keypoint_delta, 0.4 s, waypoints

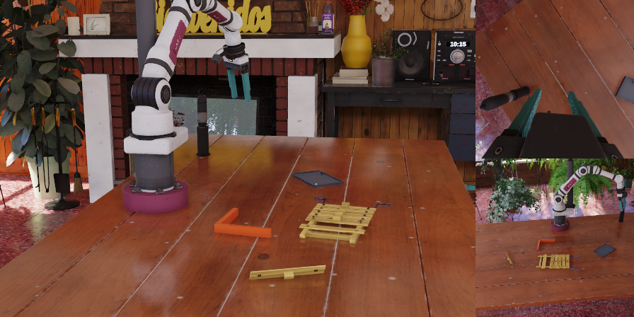R 6 299 2167, 12 97 23, 64 10 -76, 55. Camera 514, 0 23 97, 100 1 0

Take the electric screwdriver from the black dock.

R423478557469501485511492543
